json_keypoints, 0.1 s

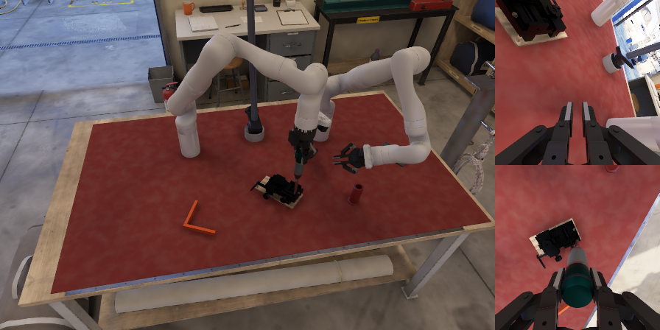R 470 76 288, 0 0 -100, 94 34 0, 34. L 366 292 128, -52 -66 -54, -73 3 68, 12. Camera 1264 -256 1093, -69 12 -71, 17 98 0
{"right": {"points": [469.9, 75.2, 407.9, 444.5, 66.5, 288.0, 494.9, 84.7, 287.9]}, "left": {"points": [428.5, 371.0, 192.8, 353.8, 292.1, 139.3, 377.2, 291.2, 117.5]}}

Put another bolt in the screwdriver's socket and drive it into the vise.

{"right": {"points": [472.4, 73.6, 392.9, 462.9, 70.6, 272.9, 482.0, 77.5, 273.0]}, "left": {"points": [410.1, 402.2, 198.9, 342.3, 323.9, 136.2, 362.3, 332.0, 112.6]}}
